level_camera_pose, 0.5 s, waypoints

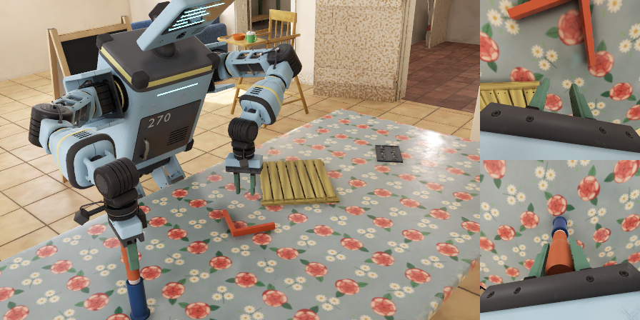R -272 647 868, 1 100 0, -50 0 87, 34. L -12 738 1332, 0 100 -1, -97 0 23, 37. Base. Camera 810, -2 43 90, 100 4 0
R432662467501600500450500587034 L497684583500600499403500523037 B500500500

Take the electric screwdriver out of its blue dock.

R432646467501600500450500587000
